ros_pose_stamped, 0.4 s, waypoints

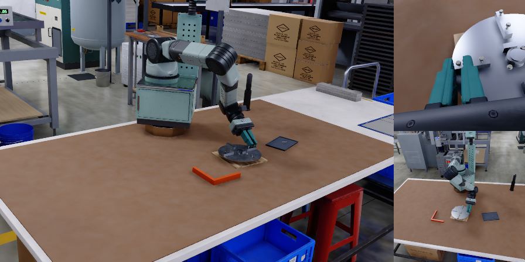R 190 403 46, 68 52 -53, 61 -79 1, 12. Camera 1976 261 739, -94 -5 -35, -8 99 7
pose: {position: {x: 0.1902, y: 0.4030, z: 0.0459}, orientation: {x: -0.826, y: -0.283, z: -0.462, w: 0.155}}
gripper: {position: 0.0122}

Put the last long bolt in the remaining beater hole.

pose: {position: {x: 0.1828, y: 0.4121, z: 0.0774}, orientation: {x: -0.835, y: -0.310, z: -0.428, w: 0.153}}
